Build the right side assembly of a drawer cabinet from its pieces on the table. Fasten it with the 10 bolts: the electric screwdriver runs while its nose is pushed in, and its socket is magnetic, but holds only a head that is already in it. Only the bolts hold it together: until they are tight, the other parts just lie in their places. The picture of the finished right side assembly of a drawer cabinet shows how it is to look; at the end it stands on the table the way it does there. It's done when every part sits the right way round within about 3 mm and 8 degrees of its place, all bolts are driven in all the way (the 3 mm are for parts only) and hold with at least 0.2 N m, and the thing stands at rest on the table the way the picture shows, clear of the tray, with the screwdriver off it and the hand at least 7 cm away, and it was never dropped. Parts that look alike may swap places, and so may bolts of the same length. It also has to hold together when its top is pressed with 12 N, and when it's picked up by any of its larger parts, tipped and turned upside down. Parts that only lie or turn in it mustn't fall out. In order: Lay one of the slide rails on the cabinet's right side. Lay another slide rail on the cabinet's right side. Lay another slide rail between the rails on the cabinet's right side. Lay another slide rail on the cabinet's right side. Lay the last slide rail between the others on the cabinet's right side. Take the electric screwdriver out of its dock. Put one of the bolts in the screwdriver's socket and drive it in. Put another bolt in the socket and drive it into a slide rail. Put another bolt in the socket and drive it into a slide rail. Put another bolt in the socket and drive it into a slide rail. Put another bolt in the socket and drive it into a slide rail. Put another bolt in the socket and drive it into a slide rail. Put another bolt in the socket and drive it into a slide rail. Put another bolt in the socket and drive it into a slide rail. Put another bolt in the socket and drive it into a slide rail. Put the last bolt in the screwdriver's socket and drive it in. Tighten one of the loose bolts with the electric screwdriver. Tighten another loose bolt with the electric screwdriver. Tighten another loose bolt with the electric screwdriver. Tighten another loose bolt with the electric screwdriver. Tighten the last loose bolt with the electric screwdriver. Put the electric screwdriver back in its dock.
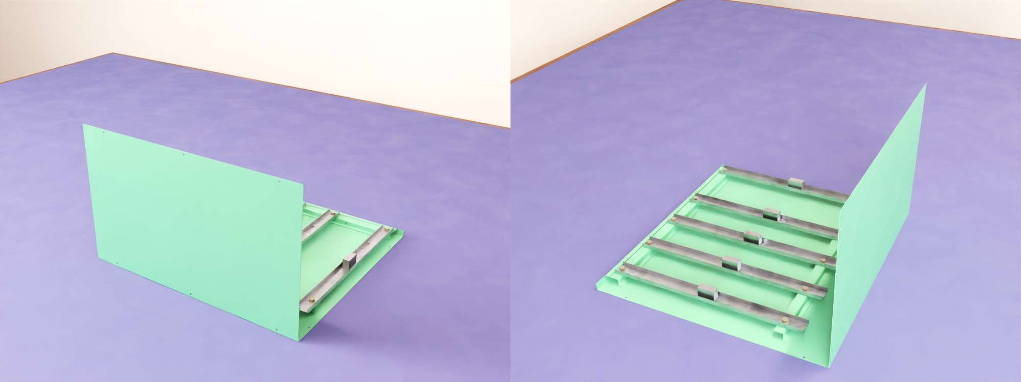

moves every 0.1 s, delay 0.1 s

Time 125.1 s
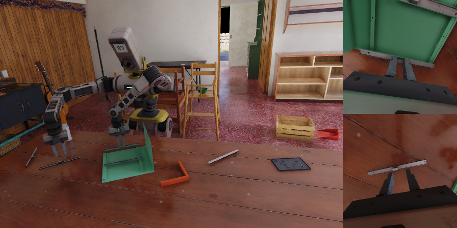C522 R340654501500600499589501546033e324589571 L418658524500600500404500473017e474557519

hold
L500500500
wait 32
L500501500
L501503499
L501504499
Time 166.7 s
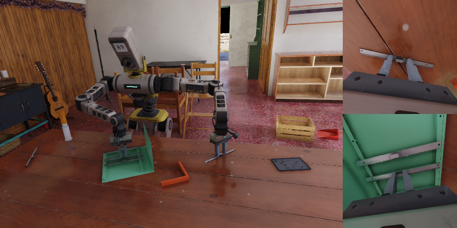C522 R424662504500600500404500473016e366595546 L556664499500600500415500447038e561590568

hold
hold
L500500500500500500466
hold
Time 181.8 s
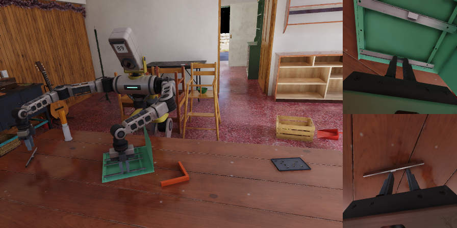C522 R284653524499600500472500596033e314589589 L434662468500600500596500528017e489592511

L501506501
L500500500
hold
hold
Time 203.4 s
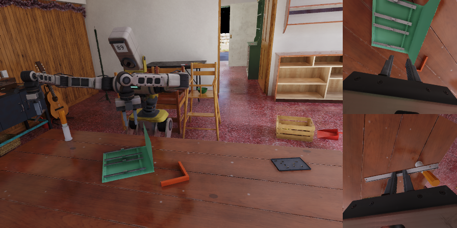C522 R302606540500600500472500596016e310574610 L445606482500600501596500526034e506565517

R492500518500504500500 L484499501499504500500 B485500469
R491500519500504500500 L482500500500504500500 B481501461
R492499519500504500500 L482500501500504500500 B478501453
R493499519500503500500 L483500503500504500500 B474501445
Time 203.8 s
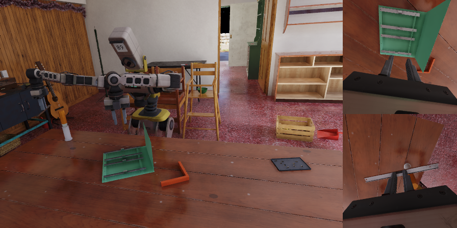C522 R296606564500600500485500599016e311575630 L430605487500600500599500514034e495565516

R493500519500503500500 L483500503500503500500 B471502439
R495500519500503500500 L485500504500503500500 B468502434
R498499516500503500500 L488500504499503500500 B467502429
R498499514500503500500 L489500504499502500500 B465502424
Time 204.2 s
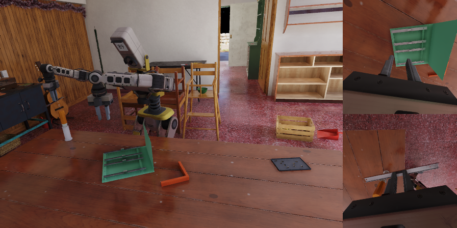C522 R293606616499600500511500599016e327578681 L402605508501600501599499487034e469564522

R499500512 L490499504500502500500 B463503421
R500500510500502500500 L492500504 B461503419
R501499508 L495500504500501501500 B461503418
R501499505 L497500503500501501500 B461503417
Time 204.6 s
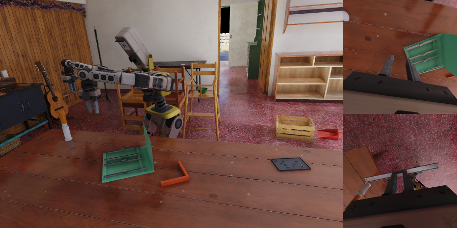C522 R305606671500600500538500592016e355579724 L381605537501600500592499462034e449564535

R501500502 B461503417
B462503419
R500500498 L501500498 B463503422
R498500495 L502500496 B465503425
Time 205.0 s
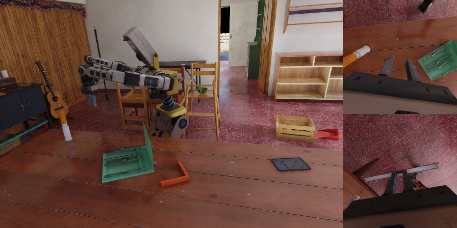C522 R326606713500600500557500582016e382579750 L371605566500600500581500442034e439564546

R497499493501499500500 L504500494500499500500 B467502429
R496499491501498500500 L505500493500498500500 B469502435
R494500490500498500500 L505500492500498500500e507497494 B472501441
R493500488500498500500 L506500489500497500500 B475501447
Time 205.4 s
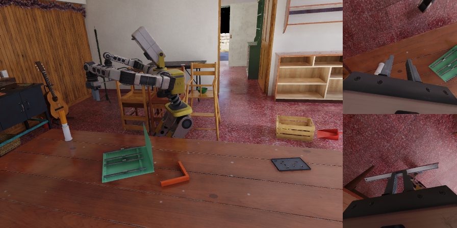C522 R358606749500600501574500568016e423578774 L370605595501600500567500426034e431564562

R491500487500497500500 L506500488500497500500 B479501454
R490500485500497500500 L506501486500497500500 B482501462
R489500484500497500500 L507501485500497500500 B486501470
R488500484500496500500 L507500484500497500500 B490500478
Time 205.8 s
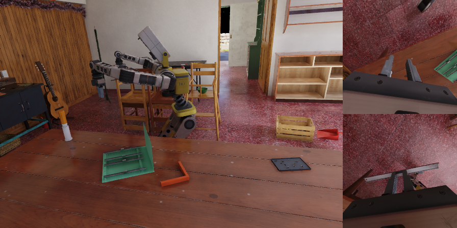C522 R373606761500600501579500561016e438577779 L373605607500600500560500420034e430564565

R486500484500496500500 L507500484500496500500 B494500487
R485500483500496500500 L507500484500496500500 B496500497
R485500481500496500500e486492490 L508500481500496500500 B490500509
R484499478500495500500 L510500479500495500500 B476499522
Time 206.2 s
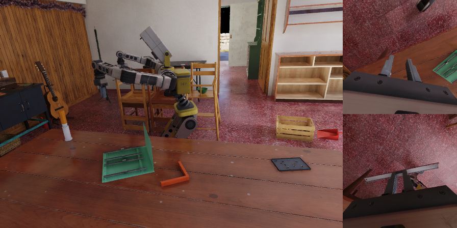C522 R375606759500600500578500562016e440576779 L376605605500600499561499421034e433564563

R485498476500494501500 L514499477500494500500 B461499534
R487498475500495501500 L516498477500494500500 B449498543
R488499476500496501500 L514499480501495500500 B442497549
R492500481500496500500 L511500486500497500500 B440497551
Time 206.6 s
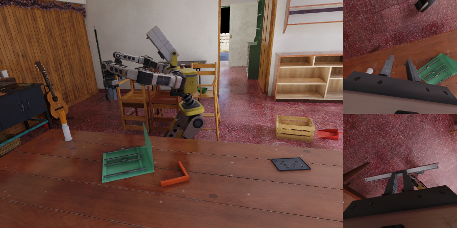C522 R376606736500600500565500576016e438572766 L408605585500600500576500435034e476566551

R496500489 L507500492500498500500 B443498549
R499500498 L501500498 B451498543
R501501507500501500500 L495500505500501499500 B462498534
R503501517500503500500 L488501512500503499500 B475499523
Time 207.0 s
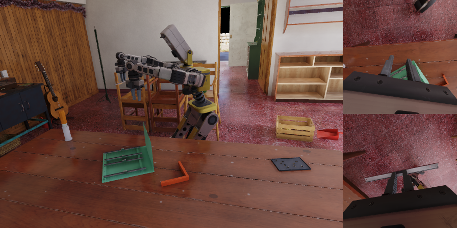C522 R389605719499600500551500586016e445572760 L445605575500600500586500448034e513566553

R505501524500504500500 L483501516500505500500 B490500510
R506500524500505500500 L483501515500505500500 B499500507
R503501515 L489501509 B502500514
R500501499500500499500 L501500499500500500500 B501500527
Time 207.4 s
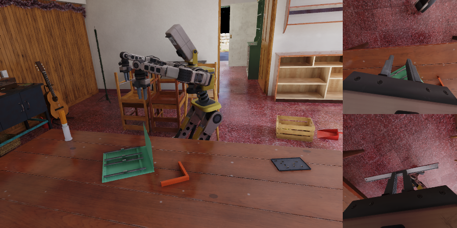C522 R394606725499600500553500585016e449573764 L447605580500600500584500446034e513566556

R497499483500497500500 L511499489500497500500e512498495 B500500538
R494499476500495500500e491494483 L515500485500495500500 B499500548
R494500476500495500500 L516500487500495500500 B499500557
R496499477500496501500 L517500489500496500500 B499500564
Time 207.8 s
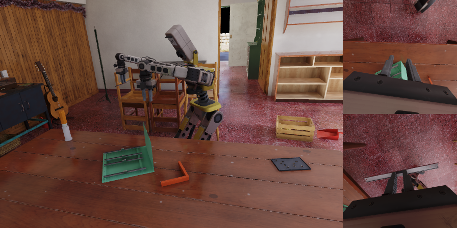C522 R387606700500600500538500593016e434572744 L463605565501600500592499461034e536566552

R498500479500497501500 L515500490500497500500 B500500570
R499500483500497500500 L513500492500497500500 B500500575
R500500486500497500500 L511500495500497500500 B500500578
R501500489500498500500 L509500497 B500500579
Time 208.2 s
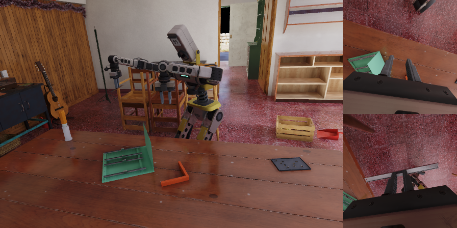C522 R385606658500600500512500599016e420571712 L495605548500600500599500487034e569567553

R501500494 L505499499500499500500 B500500578
B500500577
R500500502 L498500501 B500500573
R499500506 L495500501500501500500 B500500568
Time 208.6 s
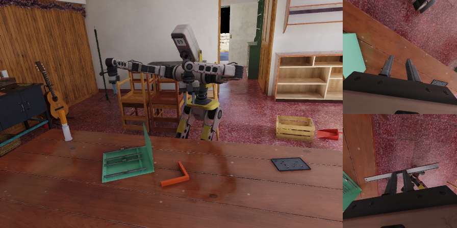C522 R393606624500600500490500600016e416571689 L523605542500600500600500509034e591567560

R496500510500502500500 L491500501500502500500 B500500561
R494500513500503500500 L488500501500503500500 B500500553
R492500516500503500500 L485500500500503500500 B500500544
R490499518500504500500 L483500499500504499500 B500500534
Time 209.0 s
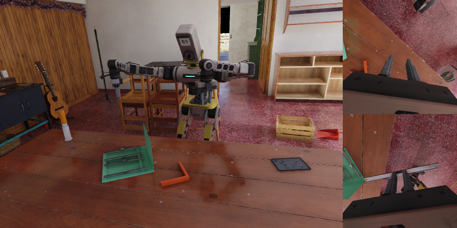C522 R404606599499600500473500596016e414572666 L546605541500600500597500526034e610566572

R489499520500505500500 L480500499500504499500 B500500523
R488500523500505500500 L478500499500505500500 B500500511
R487500524500504500500 L477500500500505500500 B503500503
R489500520500504500500 L481500500500504500500 B511500502
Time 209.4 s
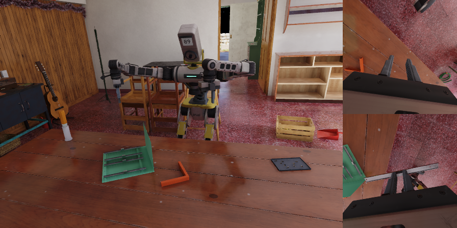C522 R404606599499600500473500596016e412573667 L546605540500600501597499526034e608566574

R494501511 L489501499 B522500504
R498501501 B534500506
R500500497 L501501498 B544501507
R501501496 L502500499 B552501508
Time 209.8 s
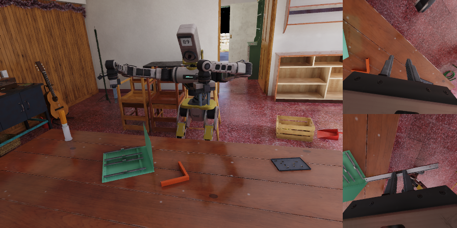C522 R398605592499600500475500597016e407574657 L539605530500600500597499524034e601565561

R502501497 B558501510
R501500497500499500500 L502500500 B562500511
R500500497 L502501500500499500500e503496501 B565500511
B567501511
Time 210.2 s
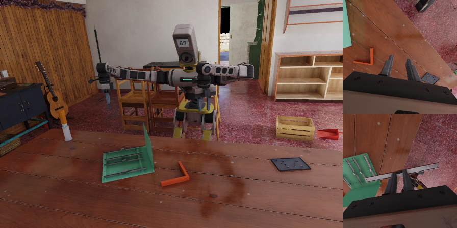C522 R393606567499600500472500596016e401574635 L536605510500600500596500526034e598566544

L501500500 B566501511
R501501500 B563501511
B558500510
R500499501 L499499501 B552500509
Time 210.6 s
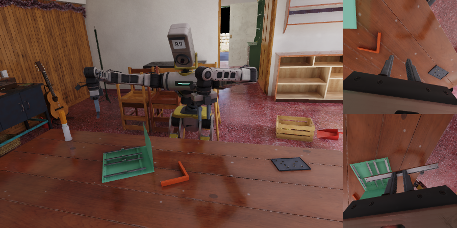C522 R387606535499600500469500595016e393573603 L533606483500600501595499531034e593565520

R499499502 L498499500 B544500507
R498499504499501500500 L497499500500501500500 B535501506
R499499504 L498500501 B525500504
R499499504 L498500501 B514500502
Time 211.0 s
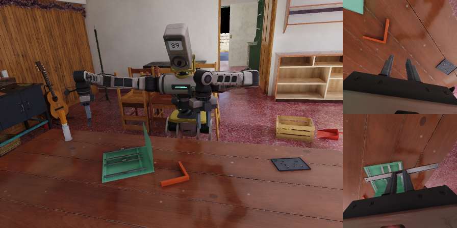C522 R383606512499600500467500594016e387573579 L529605462500600501595499532034e589564500

R498499504500501500500 L497499501499501500500
R498499505 L497499501
R499499503 L498499500
R499500501 L498500499
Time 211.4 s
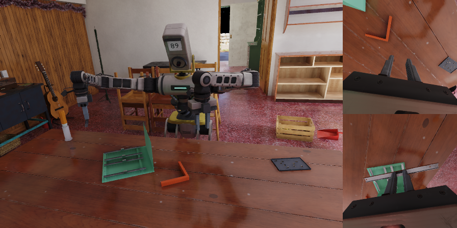C522 R382606511499600500468500595016e386574579 L528605461500600500595500531034e588564499

hold
hold
hold
hold
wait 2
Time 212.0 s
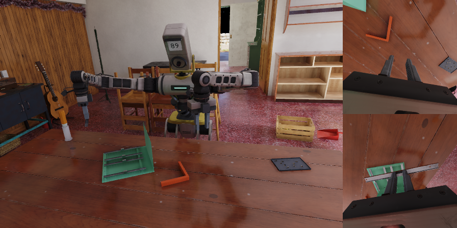C522 R382606511499600500468500595016e386574580 L528605460500600500595500531034e587564498

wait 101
R501499499500501500500 L502499500500498500495
R504498497500505500500 L506498501500494500500
R510499494500510500500 L514498502500488500493
R518505489500517500500 L526500504500479500500
R525511485500522500500 L537503506500472500495
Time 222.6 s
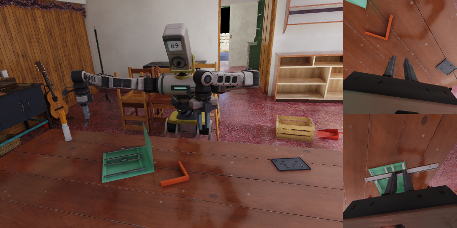C522 R384605510499600500475500597016e387573578 L530605461501600500592500540023e590564499

R530517482500524500500 L545506508500469500500
R532520480500525500500 L549508509500467500494
R532522481500526500500 L550510509500467500500
R532523482499526500500 L550511508501467500500
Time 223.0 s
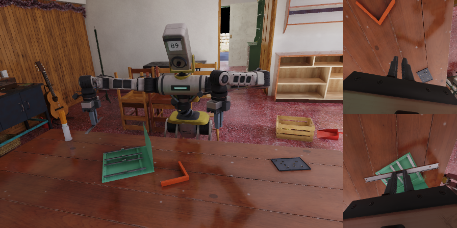C522 R398613501499600500515500599016e389574570 L551607464500600500560500580012e610568509

R531524482499526500500 L549511508501467500500
R530525482500526499500 L549512508500467500500e530510527
R530527483500526499500 L548514509500468500500
R529528484499526500500e509504481 L548514509500468500500
